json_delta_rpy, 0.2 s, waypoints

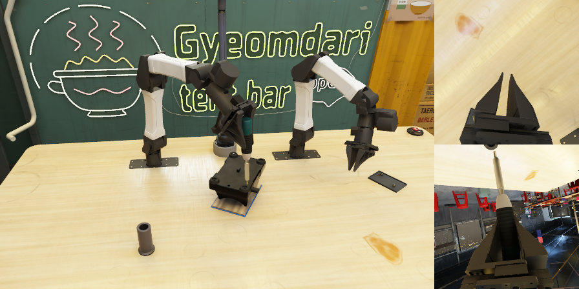R 409 4 269, 65 54 -53, -63 78 2, 31. L 356 385 123, 47 -25 -85, -74 -63 -23, 14. Camera 1266 -185 761, -86 10 -49, 12 99 1

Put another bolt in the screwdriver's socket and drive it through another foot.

{"right": {"position": {"x": -2.4, "y": -0.4, "z": -2.1}, "rotation": {"roll": -1.0, "pitch": 0.1, "yaw": 1.7}, "grip": 0.28}, "left": {"position": {"x": -0.5, "y": 35.7, "z": -13.1}, "rotation": {"roll": 2.4, "pitch": 4.2, "yaw": 3.5}}}
